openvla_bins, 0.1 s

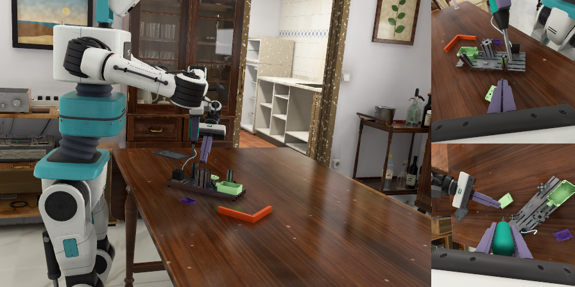R -81 -37 1677, -7 75 66, 9 66 -74, 37. L -50 66 1816, -18 83 -53, -98 -10 16, 2. Base. Camera 1292, 7 -97 -21

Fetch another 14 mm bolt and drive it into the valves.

132 128 130 135 144 134 1 128 128 128 128 128 128 1 128 128 128
